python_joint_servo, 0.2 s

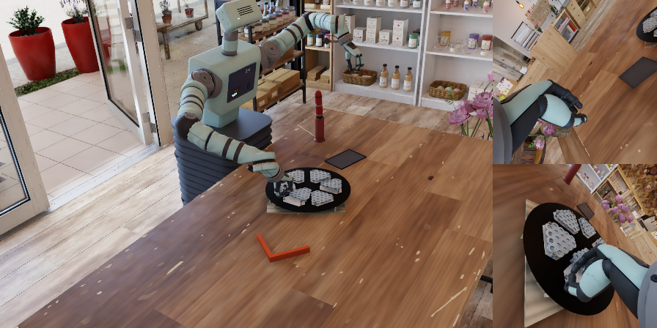R joints 67 74 -70 79 144 -65 -56, 541 -329 41, 0 -3 -100, 25 97 -3, 0, tips 15 31 90, 16 45 92, 6 38 54. L joints 58 106 -28 121 115 -76 55, 469 332 295, 0 0 -100, -98 18 0, 10, tips 13 -27 105, 18 -51 105, 3 -50 105. Torso joints 186. Base. Camera 1396 -1573 1007, -55 68 -48, 80 60 -7
right.servo_j([1.163, 1.294, -1.224, 1.372, 2.510, -1.131, -0.972])
right.gripper.move(0.000)
right.move_thumb(0.015, 0.031, 0.090)
right.move_index(0.016, 0.045, 0.092)
right.move_middle(0.006, 0.038, 0.054)
left.servo_j([1.012, 1.842, -0.484, 2.118, 2.003, -1.329, 0.952])
left.gripper.move(0.010)
left.move_thumb(0.013, -0.027, 0.105)
left.move_index(0.018, -0.051, 0.105)
left.move_middle(0.003, -0.050, 0.105)
torso.move(0.186)
base.move(0.000, 0.000, 0.000)

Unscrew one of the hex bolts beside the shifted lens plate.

right.servo_j([1.162, 1.288, -1.224, 1.364, 2.510, -1.132, -0.974])
right.move_thumb(0.015, 0.035, 0.088)
right.move_index(0.017, 0.040, 0.089)
left.servo_j([1.014, 1.840, -0.484, 2.118, 2.002, -1.332, 0.954])
left.move_thumb(0.013, -0.028, 0.105)
